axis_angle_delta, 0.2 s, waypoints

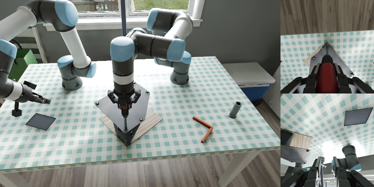R 529 -400 1053, -50 28 -82, -50 -87 0, 29. L 629 -20 1090, -6 -2 -100, -6 -100 2, 33. Camera 1165 -8 1638, -74 7 -67, 9 100 1

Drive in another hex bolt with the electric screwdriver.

right position: 0.0 0.0 0.0
left position: -0.5 -0.2 -0.1; rotation: 0.31 -0.95 0.00 1.5; gripper: 0.0
